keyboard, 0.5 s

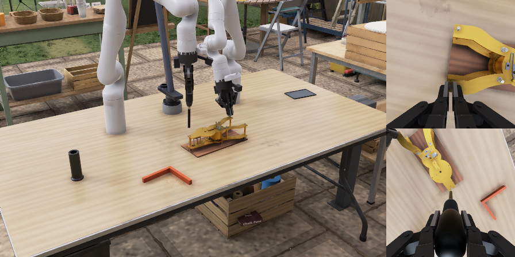R -20 584 1583, 4 100 2, 3 1 -100, 34. L 159 772 1777, 21 95 -23, -73 0 -69, 4. Camera 876, 0 44 90, 100 1 0

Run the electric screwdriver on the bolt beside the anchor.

R> x9 L> x4
